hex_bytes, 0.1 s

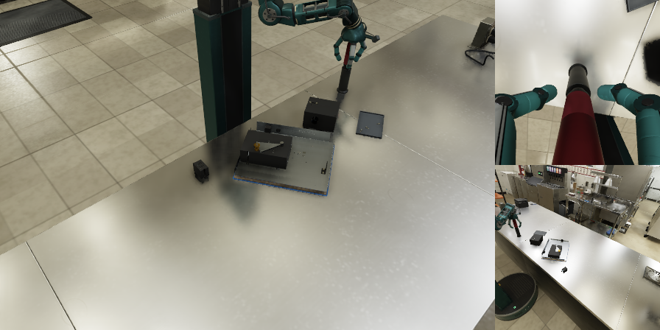R 408 789 1432, -1 100 0, -92 -1 -39, 59, tips 0 -38 152, 33 19 152, -33 19 152. Base. Camera 932, 0 69 72, 100 0 0

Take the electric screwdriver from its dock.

80080080780080080098F800800800800800800800800800800800800
